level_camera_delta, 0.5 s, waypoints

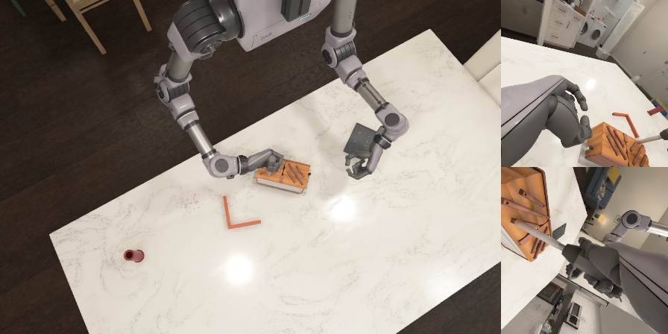R 110 1106 313, 84 23 -49, 49 6 87, 0, tips 63 97 78, 21 35 78, 5 29 63, -10 29 61, -27 41 72. L 334 1155 345, -88 46 -9, -22 -22 95, 1, tips 15 -35 109, 22 -58 110, 5 -44 74, -11 -40 66, -27 -38 59. Base. Camera 1358, 0 96 29, 100 0 0

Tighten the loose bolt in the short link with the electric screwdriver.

R500502500499500500500t502498502i500499495m500501496r500502498l500500498 L500501500500500501499t500500500i500501500m500500500r500500500l500500500 B500500500
